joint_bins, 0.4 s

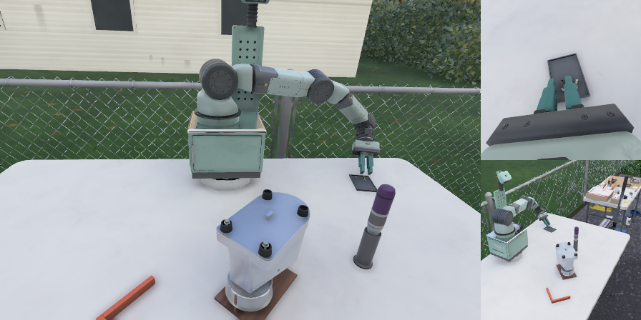R joints -98 89 13 39 -57 87 -42, 27 559 41, 74 -19 -64, -25 -97 0, 19. Camera 923 -43 551, -89 10 -45, 9 100 4

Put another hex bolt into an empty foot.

128 131 128 126 128 127 129 51
